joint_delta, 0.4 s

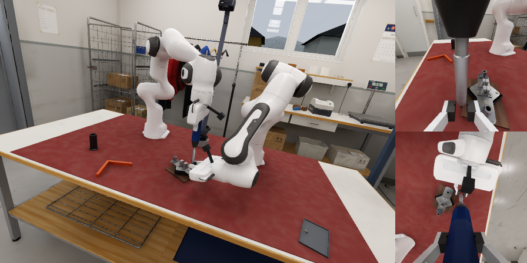R joints 39 17 8 99 -2 64 -43, 509 95 310, 0 0 -100, 100 0 0, 34. L joints -21 36 30 126 71 68 27, 511 104 125, -22 -96 -18, -98 22 1, 15. Camera 1262 304 576, -90 -25 -35, -31 94 13

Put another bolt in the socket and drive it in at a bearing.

R499495500503501500499490 L499500500500500500500499
